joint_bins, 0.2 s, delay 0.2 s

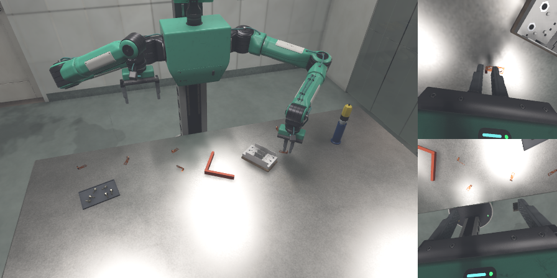R joints 95 59 -65 116 -74 115 -119, 470 -300 338, 0 0 -100, 0 -100 0, 110. L joints 77 53 -90 98 81 -81 6, 593 309 29, 0 0 -100, -63 -77 0, 15. Torso joints 559. Base. Camera 1457 -287 943, -74 19 -65, 25 97 -1

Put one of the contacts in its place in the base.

128 128 128 128 128 128 128 255 127 129 128 130 126 130 127 35 128 128 128 128
